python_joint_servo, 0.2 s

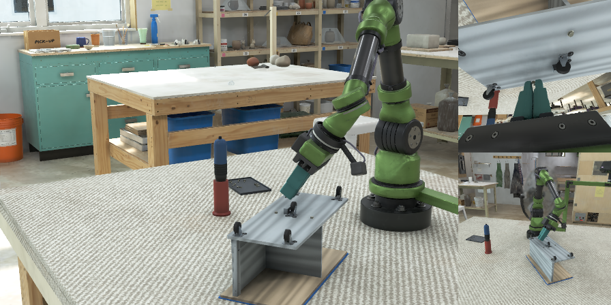R joints -13 13 21 117 -65 69 96, 371 88 159, 34 -44 -83, 81 59 1, 6. Camera 1087 1149 540, -46 -85 -23, -88 48 -2
arm.servo_j([-0.231, 0.223, 0.361, 2.041, -1.141, 1.199, 1.677])
arm.gripper.move(0.006)

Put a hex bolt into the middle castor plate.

arm.servo_j([-0.244, 0.249, 0.363, 2.050, -1.169, 1.175, 1.700])
arm.gripper.move(0.000)
